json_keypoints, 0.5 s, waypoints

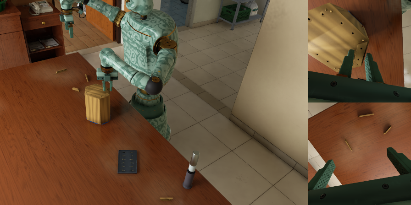R 426 -330 342, 0 0 -100, 18 98 0, 110. L 435 175 216, 0 0 -100, -87 49 0, 24. Base. Camera 1046 1285 1133, -51 -59 -62, -80 60 9
{"right": {"points": [426.5, -330.3, 462.3, 415.0, -394.1, 342.2, 437.8, -266.1, 342.4]}, "left": {"points": [435.0, 175.5, 336.3, 415.9, 186.1, 216.2, 454.2, 164.6, 216.3]}, "base": [0.0, 0.0, 0.000]}

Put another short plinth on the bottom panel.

{"right": {"points": [426.2, -330.2, 462.5, 414.7, -394.1, 342.4, 437.5, -266.1, 342.6]}, "left": {"points": [434.0, 175.3, 423.3, 414.9, 185.8, 303.3, 453.2, 164.3, 303.4]}}
